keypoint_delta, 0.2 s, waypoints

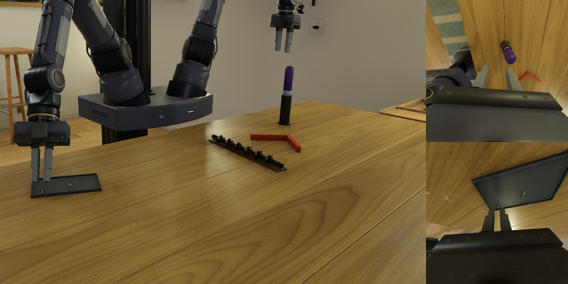R -360 361 835, 9 86 -49, 98 0 18, 11. L 266 114 1565, -1 100 0, 59 1 -81, 38. Base. Camera 397, 1 30 95, 100 -5 0

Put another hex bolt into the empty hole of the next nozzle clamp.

R502508496500500500500500500 L499500499501500501503500502 B500501500
